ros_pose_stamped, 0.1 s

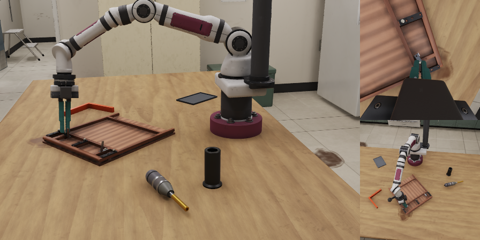R 551 -18 797, 7 22 -97, 96 24 12, 5. Camera 360 1285 1254, -13 -94 -33, -99 14 -2
pose: {position: {x: 0.5511, y: -0.0184, z: 0.7966}, orientation: {x: -0.606, y: -0.787, z: -0.109, w: 0.041}}
gripper: {position: 0.0050}

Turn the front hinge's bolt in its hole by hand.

pose: {position: {x: 0.5495, y: -0.0165, z: 0.7841}, orientation: {x: -0.601, y: -0.792, z: -0.103, w: 0.041}}
gripper: {position: 0.0000}
